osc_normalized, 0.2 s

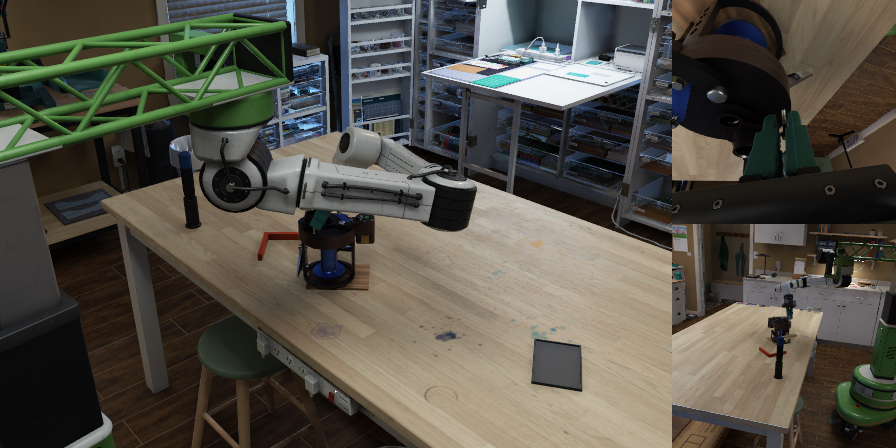R 669 157 185, -18 42 -89, -91 -41 0, 11. Base. Camera -338 -894 896, 64 63 -44, 69 -72 -2

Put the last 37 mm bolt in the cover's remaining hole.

[0.002, 0.000, -0.026, 0.000, 0.000, 0.000, 1.00, 0.000, 0.000, 0.000]
